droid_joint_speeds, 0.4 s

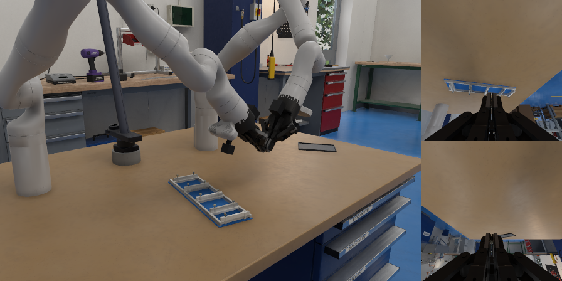R joints 7 55 -48 94 -1 16 61, 471 168 134, 0 71 -71, -100 0 0, 6. L joints -43 47 -51 110 -5 38 96, 471 215 129, 0 -61 -79, 100 1 0, 2. Camera 1093 -584 408, -71 65 -26, 67 74 1

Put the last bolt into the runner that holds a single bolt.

[0.00, 0.00, 0.00, 0.00, 0.00, 0.00, 0.00, 1.00, 0.00, 0.00, 0.00, 0.00, 0.00, 0.00, 0.00, 0.80]
